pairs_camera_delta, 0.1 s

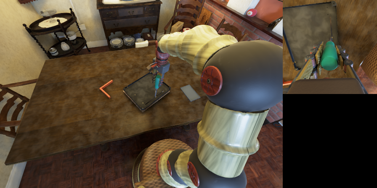R 110 -81 765, 0 56 83, 59 66 -46, 33. Base. Camera 1536, 0 -57 -82

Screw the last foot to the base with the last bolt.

position x=+0 y=-1 z=-2 grip=-33 | base forward=+0 left=+0 turn_left=+0.0
